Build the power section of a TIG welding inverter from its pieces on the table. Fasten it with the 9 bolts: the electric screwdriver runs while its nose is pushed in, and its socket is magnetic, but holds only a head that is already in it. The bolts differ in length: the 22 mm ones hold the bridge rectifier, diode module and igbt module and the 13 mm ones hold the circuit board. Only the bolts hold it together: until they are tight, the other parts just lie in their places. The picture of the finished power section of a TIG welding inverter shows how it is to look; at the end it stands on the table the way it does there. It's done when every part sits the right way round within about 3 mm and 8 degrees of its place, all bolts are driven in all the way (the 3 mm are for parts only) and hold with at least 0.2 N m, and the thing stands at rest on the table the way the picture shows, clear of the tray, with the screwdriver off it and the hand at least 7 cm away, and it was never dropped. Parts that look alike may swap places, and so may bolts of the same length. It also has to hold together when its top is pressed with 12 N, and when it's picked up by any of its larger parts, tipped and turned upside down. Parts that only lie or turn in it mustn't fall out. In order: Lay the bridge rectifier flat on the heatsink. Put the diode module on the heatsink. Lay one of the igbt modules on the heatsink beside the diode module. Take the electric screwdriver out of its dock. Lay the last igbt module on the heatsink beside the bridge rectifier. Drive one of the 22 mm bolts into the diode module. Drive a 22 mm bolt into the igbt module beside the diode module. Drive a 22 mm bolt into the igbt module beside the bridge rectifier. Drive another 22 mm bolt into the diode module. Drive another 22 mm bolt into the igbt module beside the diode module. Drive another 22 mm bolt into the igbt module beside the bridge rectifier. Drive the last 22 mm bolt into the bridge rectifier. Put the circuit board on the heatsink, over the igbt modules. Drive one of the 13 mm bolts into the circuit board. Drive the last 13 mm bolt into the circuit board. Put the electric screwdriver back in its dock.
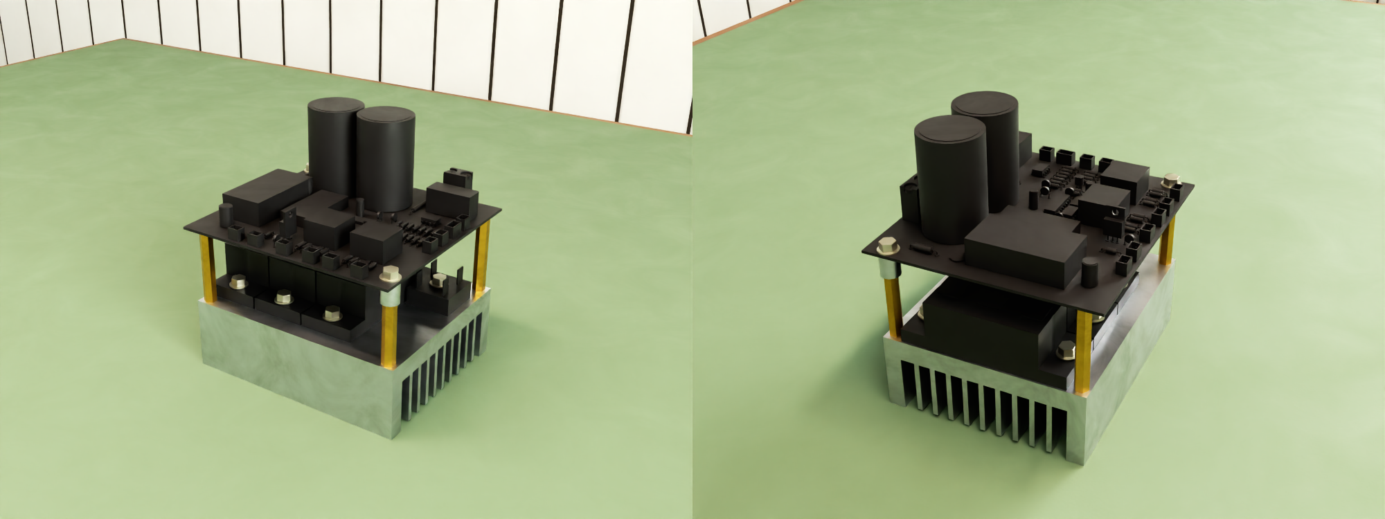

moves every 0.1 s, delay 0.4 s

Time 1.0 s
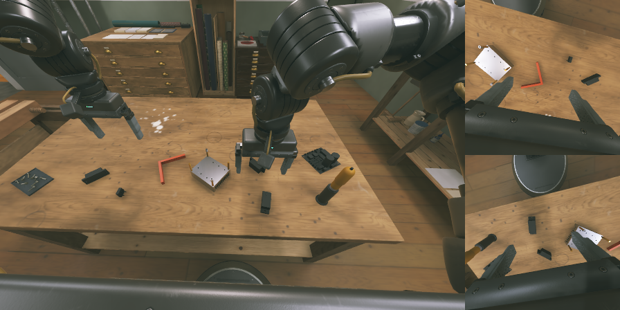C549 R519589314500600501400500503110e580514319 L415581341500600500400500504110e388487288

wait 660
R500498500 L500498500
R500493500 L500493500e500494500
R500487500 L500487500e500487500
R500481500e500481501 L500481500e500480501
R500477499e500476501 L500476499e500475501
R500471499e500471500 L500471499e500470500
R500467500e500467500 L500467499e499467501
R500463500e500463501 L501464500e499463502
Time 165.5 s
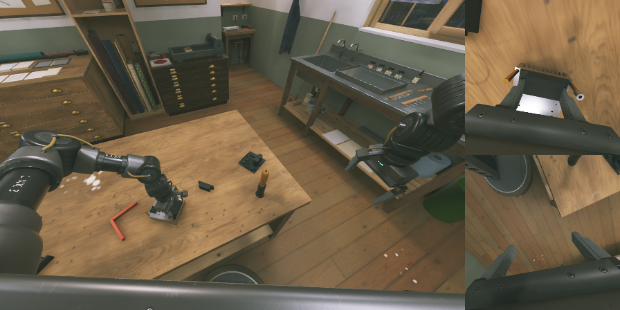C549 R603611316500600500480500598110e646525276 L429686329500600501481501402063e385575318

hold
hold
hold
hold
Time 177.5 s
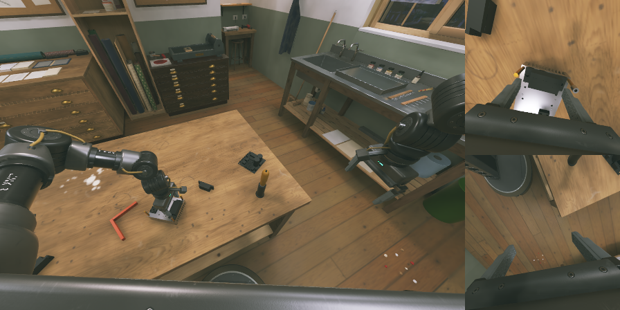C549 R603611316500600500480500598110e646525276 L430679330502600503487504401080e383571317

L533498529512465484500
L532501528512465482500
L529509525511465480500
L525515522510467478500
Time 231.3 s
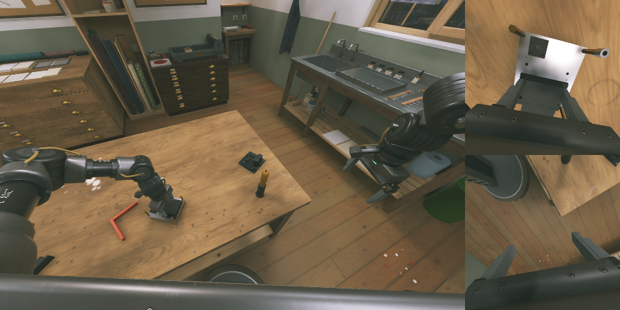C549 R600612318500600500496500600110e644525279 L422687330500600500520500598070e377580310

R478510513501539500500e482501523 L500485499
R478509513501539500500 L499491500
R478509512500540500500 L499496500
R479510512500539500500 L499499500
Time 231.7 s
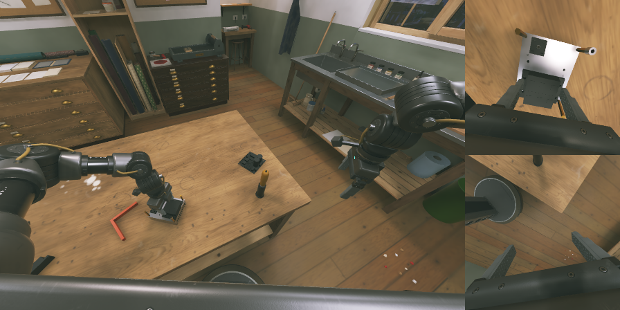C549 R593616323500600500545500589110e638525288 L423681330500600500520500598070e376577310

R479510513500539500500
R479511513500540500500e481505519
R479510513500540500500
R479510513500539500500
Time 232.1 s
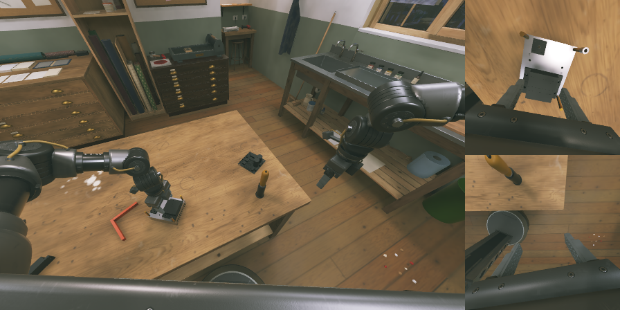C549 R584621328500600500585500553076e631527297 L422677330500600500520500598070e375575310

R478509513500539500500
R478510513500539500500
R478510513501539500500
R479510513501540500500e479509516
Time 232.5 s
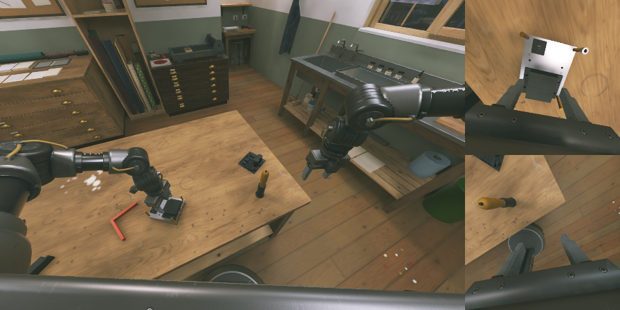C549 R575624333500600500600500501070e623529305 L422676330500600500520500598070e375575310

R479509513500540500500
R479509512500539500500
R479509512500539500500
R479509513500540500500
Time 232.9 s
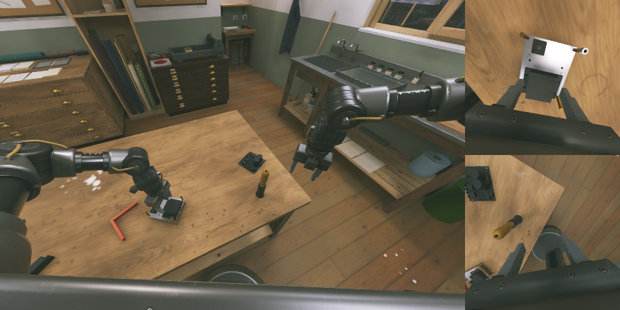C549 R567628338500600500587500450070e616533312 L422676330500600500520500598070e375575310

R479511513500540500500
R478511512500539500500e478511511
R478510511500539500500
R478509512501540500500
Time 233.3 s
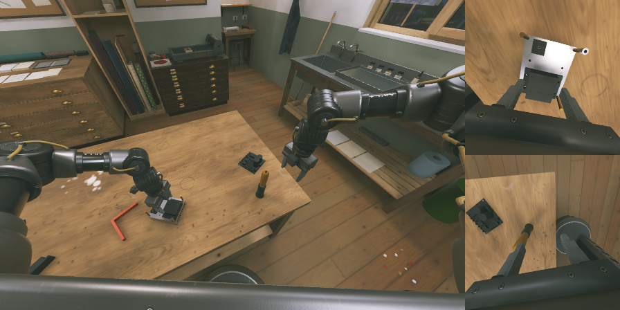C549 R558633343500600500548500412070e608538318 L422677330500600500519500598070e375575310

R478509513501540500500e476509509
R479510513500538500500e474504509
R481509512500534500500
R484507510500528500500
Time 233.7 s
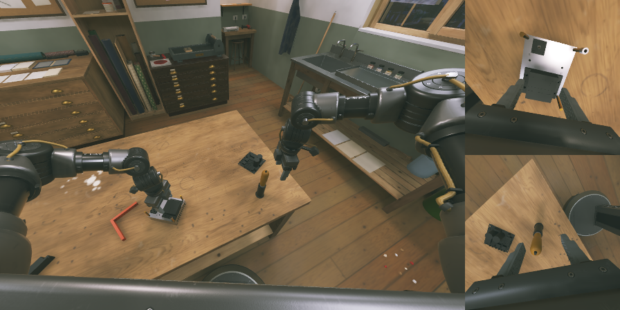C549 R550636348499600500496500400070e600542322 L422677330500600500520500598070e375575310

R489505507500520500500
R494502504500512500500
hold
hold
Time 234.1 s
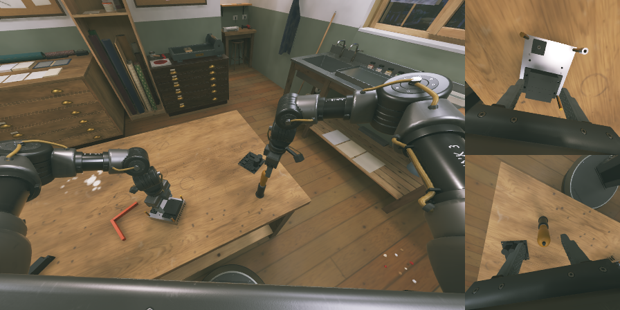C549 R542641353500600500447500415070e590546326 L422677330500600500519500598070e375575310

R500500500501500500500
hold
R500500500500500500500
hold
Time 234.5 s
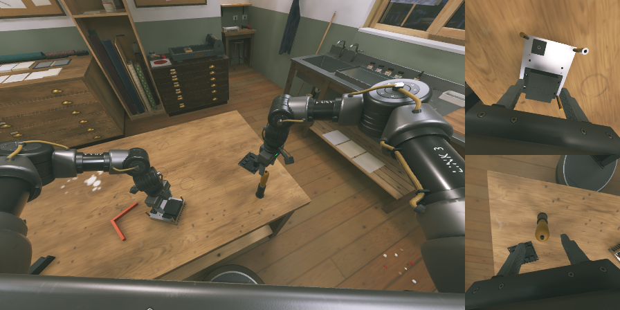C549 R538642355500600500431500428070e587549327 L422677330500600500520500598070e375575310

hold
hold
hold
hold
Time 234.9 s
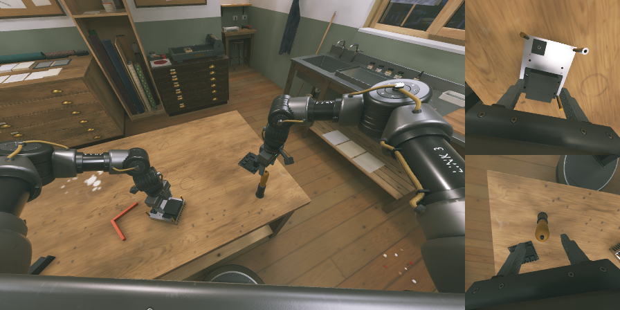C549 R538642355500600501431500428070e587549327 L422677330500600500520500598070e375575310

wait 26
R500502499
R500507499
R500514499
R500521500
R501529500
R502533500e495519501
R501531500
